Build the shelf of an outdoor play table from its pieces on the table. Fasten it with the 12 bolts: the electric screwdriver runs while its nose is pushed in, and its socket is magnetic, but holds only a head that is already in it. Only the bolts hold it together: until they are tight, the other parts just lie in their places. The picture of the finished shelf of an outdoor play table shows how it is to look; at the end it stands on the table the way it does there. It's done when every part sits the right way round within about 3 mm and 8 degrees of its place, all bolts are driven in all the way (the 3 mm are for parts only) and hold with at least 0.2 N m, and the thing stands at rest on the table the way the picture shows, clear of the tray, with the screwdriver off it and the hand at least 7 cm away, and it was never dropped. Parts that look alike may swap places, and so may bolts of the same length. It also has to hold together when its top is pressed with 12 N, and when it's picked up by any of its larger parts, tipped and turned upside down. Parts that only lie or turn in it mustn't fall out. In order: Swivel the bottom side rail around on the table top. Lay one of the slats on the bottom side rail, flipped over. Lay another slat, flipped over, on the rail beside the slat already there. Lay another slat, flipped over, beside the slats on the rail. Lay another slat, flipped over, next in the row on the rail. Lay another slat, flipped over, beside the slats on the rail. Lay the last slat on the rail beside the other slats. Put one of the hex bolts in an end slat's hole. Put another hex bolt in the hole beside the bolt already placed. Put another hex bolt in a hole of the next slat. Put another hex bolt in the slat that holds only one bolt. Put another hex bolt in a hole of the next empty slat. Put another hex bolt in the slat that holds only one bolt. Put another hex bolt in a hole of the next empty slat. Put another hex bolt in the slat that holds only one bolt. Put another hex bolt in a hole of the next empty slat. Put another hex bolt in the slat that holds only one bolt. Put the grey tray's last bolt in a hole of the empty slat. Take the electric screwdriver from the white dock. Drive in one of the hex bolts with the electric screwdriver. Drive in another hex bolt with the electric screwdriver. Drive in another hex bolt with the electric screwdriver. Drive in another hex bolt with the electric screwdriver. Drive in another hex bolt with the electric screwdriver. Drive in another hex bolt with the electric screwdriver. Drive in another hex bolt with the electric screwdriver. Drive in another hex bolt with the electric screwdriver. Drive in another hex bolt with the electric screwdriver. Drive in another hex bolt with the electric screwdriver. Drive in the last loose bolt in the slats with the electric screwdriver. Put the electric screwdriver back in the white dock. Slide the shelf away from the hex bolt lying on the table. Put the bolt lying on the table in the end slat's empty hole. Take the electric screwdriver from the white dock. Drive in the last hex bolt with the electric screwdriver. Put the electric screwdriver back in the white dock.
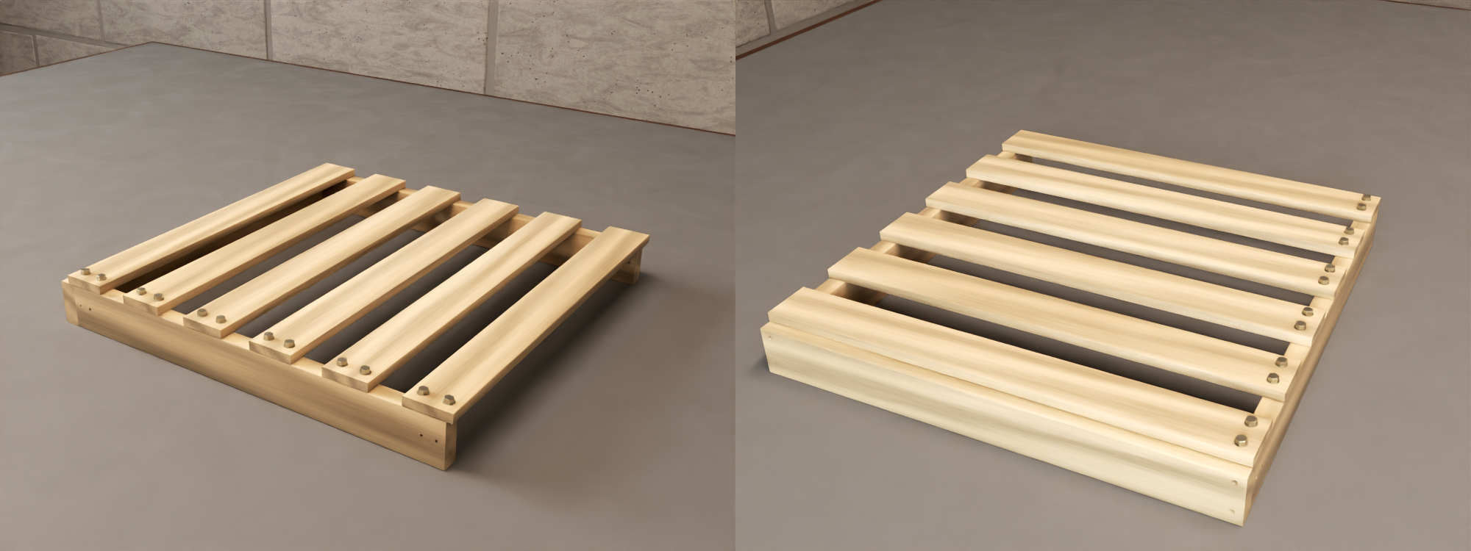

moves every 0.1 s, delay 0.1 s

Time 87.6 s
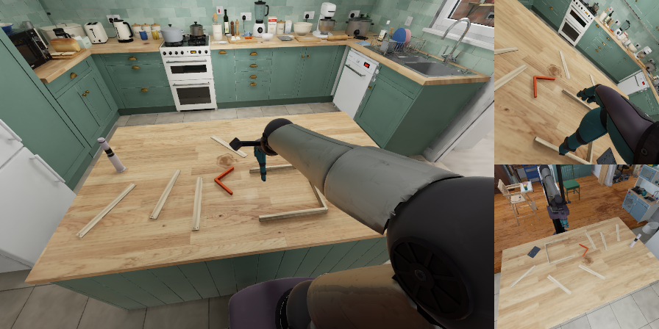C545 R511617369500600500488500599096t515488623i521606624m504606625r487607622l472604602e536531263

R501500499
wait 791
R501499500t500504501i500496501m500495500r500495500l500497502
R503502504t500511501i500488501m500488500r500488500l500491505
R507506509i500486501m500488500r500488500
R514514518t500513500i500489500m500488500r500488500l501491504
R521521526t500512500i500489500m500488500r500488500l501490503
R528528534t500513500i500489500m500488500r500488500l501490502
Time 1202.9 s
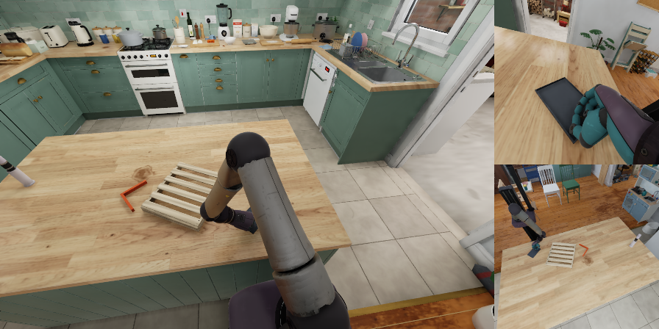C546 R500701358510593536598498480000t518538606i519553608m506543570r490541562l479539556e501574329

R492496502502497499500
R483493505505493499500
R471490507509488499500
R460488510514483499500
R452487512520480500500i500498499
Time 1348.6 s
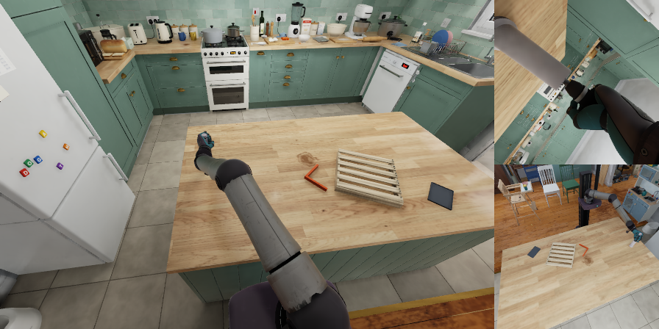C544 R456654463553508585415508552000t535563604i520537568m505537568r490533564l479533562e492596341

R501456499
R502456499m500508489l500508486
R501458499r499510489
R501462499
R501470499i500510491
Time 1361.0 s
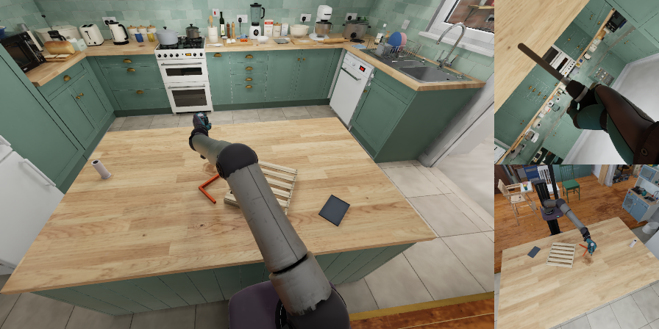C545 R462630458552509585415508552000t535563603i520538567m505537568r491533563l479531561e506582333

B500428500
B500429501
B500431501
B501433501
Ri501510491m500508489r498510490 B501436501
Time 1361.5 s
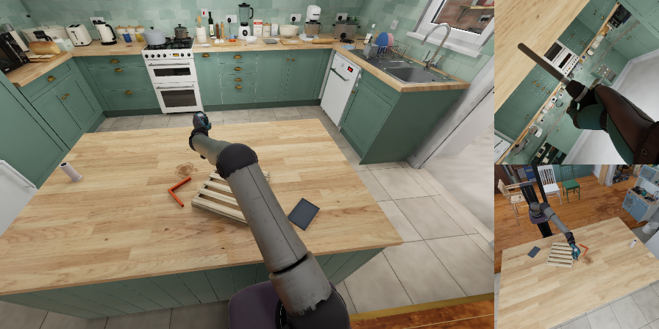C545 R463628459553509585415508552000t535563603i520538567m505537568r491533563l479531561e506580334

B500439501
B500443500
Ri500510492r499510490 B500446500
B500449501
B500453501
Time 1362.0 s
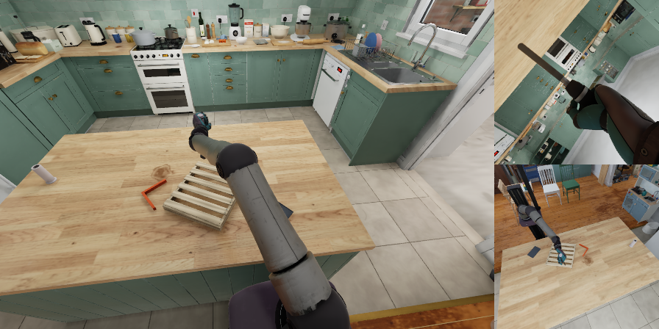C545 R461629461552509585415508552000t535563603i520538567m505537568r490533563l479531561e503581335

Rm501508488 B500457500
B500461500
B500465501
Rl499507486 B500470501
B500475500
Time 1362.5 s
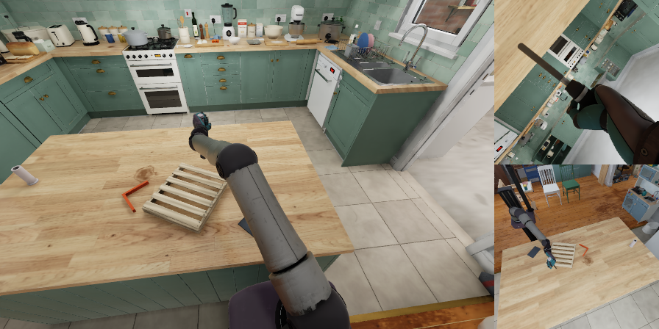C545 R460631461553509585415508552000t535563603i520538567m506537568r490533563l479531561e500583335

B500480500
Ri501510491l500507486 B500484500
B500489500
Rm500508488 B500494500
hold
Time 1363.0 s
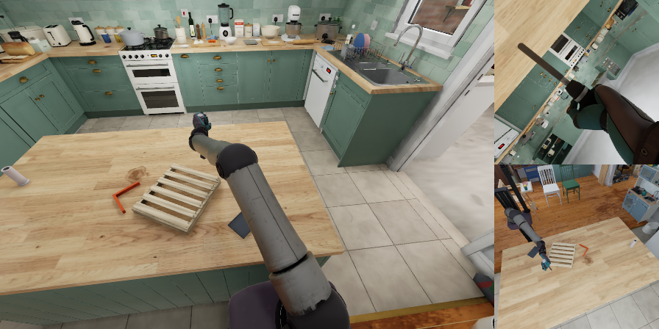C545 R456631459552509585415508552000t535563603i520538567m506537568r490533563l478531561e495583333

hold
hold
hold
Ri502510492
Rr500510490
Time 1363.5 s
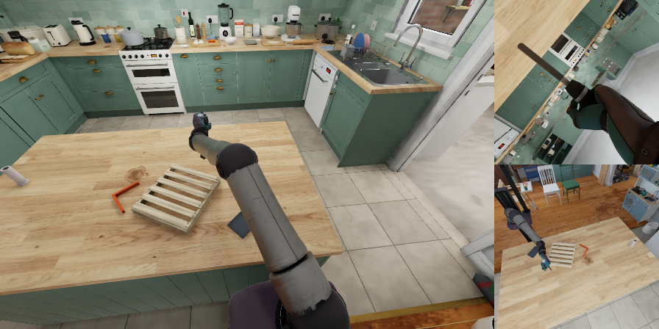C545 R455631459552509585415508552000t535563603i520538567m506537568r490533563l478531561e495583333

hold
Rl500508486
Rt499502498m499508489r499510490
Ri501510492
hold
hold
hold
Ri500510492
hold
Rm500508488r498510490
hold
hold
hold
hold
Ri501510491r499510490
hold
Rm501508488
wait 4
Ri502510492l500507486
hold
hold
Rr499510490
Rm500508488
hold
hold
Ri501510491
hold
Rm499508489
R503498496i500510492
R505498492
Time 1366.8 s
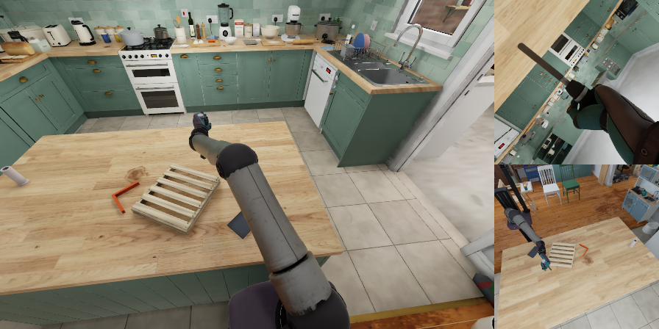C545 R455631459552509585415508552000t535563602i520537567m505537568r491533563l479531561e495583333

R509499483
R513501472499499500500
R518504462499497500500
R522508455499495499500m500508488
R524514453499493499500
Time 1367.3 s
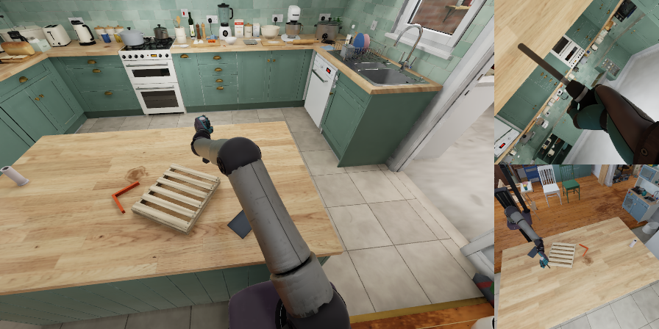C545 R459632450551509586414508550000t535564602i520538567m505537568r491533563l478531561e497574329

R524519454498492498500
R521523459498492498500e519483495
R517524467498493498500i501510491
R512524478m501508488
R507524488499498500500
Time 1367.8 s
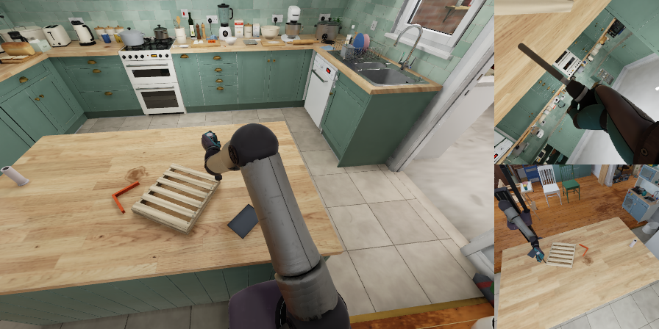C545 R467640430540509591409512539000t535564602i520538567m505537568r491533563l479531561e505562325

R503521495
R502515498
R502508499i502510492
hold
hold
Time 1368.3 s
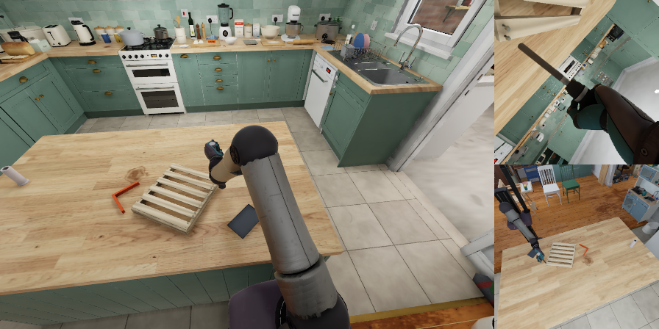C545 R469649429539509591408512538000t535564602i520538567m506537568r491533563l479531560e505567327

Rm500508489
hold
hold
Ri501510492l500508487
hold
hold
Rm499508489
hold
Ri500510491
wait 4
Rm500508489
hold
hold
Ri501510492l499507487
hold
Rm501508489
hold
Rl500508487
hold
hold
Ri502510491
hold
hold
Rm500508488l500508487
hold
Ri501510492
hold
hold
hold
Rm499508488
hold
Ri500510492
hold
hold
hold
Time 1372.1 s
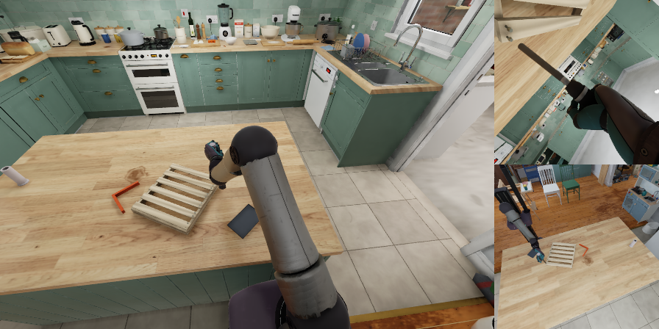C545 R468648429539509592408512538000t535564602i520538567m506537568r491533563l479532561e504566327

hold
hold
Rm500508489
hold
hold
Ri501510491
Rm501508488
Rl500508488
hold
hold
Ri502509491
hold
hold
hold
hold
Rm500508489l499507487
hold
Ri501510492
hold
Ri500510492m499508488
Rl500508487
hold
hold
hold
hold
hold
Rm500508488
hold
hold
hold
Rm501508488
Ri502510491
hold
hold
hold
hold
hold
Ri501510491
Rm500508488
hold
hold
hold
hold
Ri500510491m499508488
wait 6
Rm500508488
Rl500507486
Ri501510492
hold
Rm501508489
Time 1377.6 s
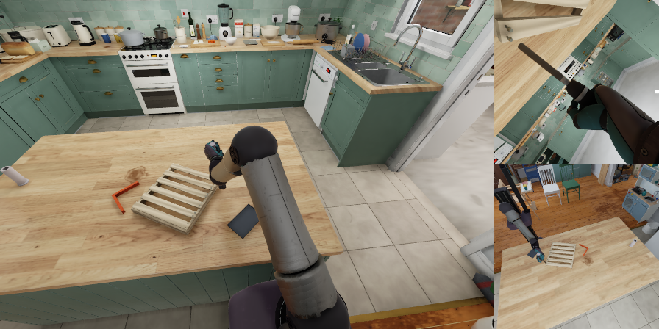C545 R468648429539509592408512538000t535564602i520538567m505537568r491533563l479531560e504566327

hold
hold
Ri502510491
hold
hold
hold
Rl500508487
Rm500508488
hold
Ri501510492
hold
hold
Rm499508488
Ri500510491
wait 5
Rm500508489
hold
Ri501510492
hold
hold
Rm501508488
hold
hold
Rl499508488
Ri502510491
hold
hold
Rl500508487
hold
Rm500508488
hold
Ri501510491
hold
Rm499508489
hold
hold
Ri500510491
hold
hold
hold
Rm500508488
hold
hold
hold
hold
Ri501510492m501508488
hold
hold
hold
Ri502509491
hold
hold
Rm500508488
hold
hold
hold
Ri500510492
hold
hold
hold
Rm499508488
hold
hold
hold
Rm500508488
hold
hold
Ri501509491
hold
hold
hold
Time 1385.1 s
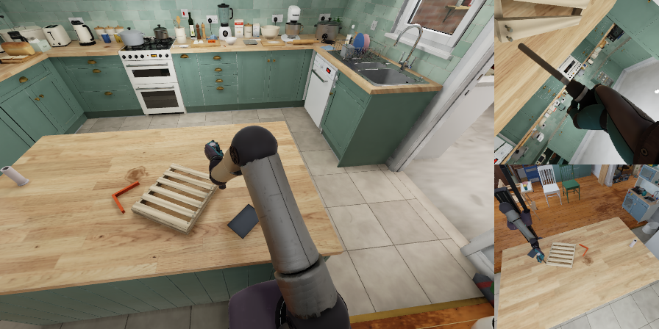C545 R468648429539509592408512538000t535564602i521538567m506537568r491533563l479531561e504566327

Rm501508488
hold
hold
hold
Ri502510491
Rr500510489
Rm500508488l499507487
hold
Rr499510490
Ri501510492l500508487
hold
hold
Ri500510491r498510490
hold
Rm499508488
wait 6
Rm500508488
hold
hold
hold
Ri501510492m501508488
hold
hold
hold
hold
hold
Ri502509491
Rr499511491
hold
Rm500508489
hold
Rr499510490
hold
Ri500510492m499508488
hold
hold
hold
hold
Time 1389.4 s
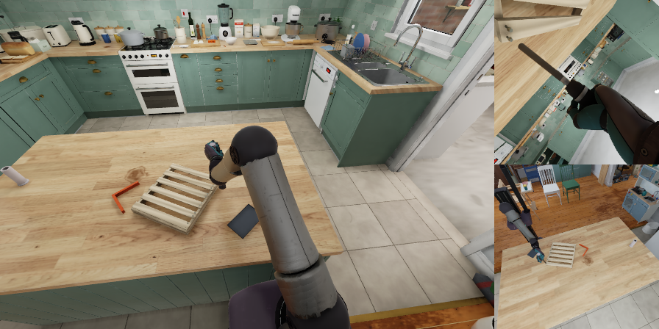C545 R468648429539509592408512538000t535564602i520538568m505537568r491533563l478531561e504566327

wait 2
Rm500508488
R501500499
R501503500
R501505500500500499500i501509491
R502506500
R502504499m501508488
R502502499
